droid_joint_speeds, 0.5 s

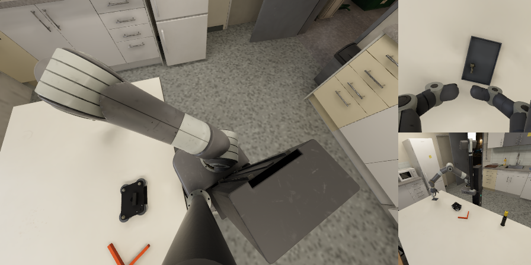R joints -55 43 -26 88 8 53 75, 592 385 89, 15 7 -99, 38 -93 -1, 17, tips 0 -21 158, 30 123 159, 0 19 160, -30 125 157. Torso joints 674. Base. Head -30 68. Camera -11 129 757, 32 -19 -93, -50 -87 0

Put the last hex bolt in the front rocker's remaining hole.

[0.11, 0.30, -0.04, -0.27, 0.07, 0.17, 0.22, 0.88, 0.000, 0.000, 0.000, 0.000, 0.000, 0.000, 0.000, 0.000, 0.000, 0.000, 0.000, 0.000, 0.000, 0.000, 0.000, 0.000, 0.00, 0.00]
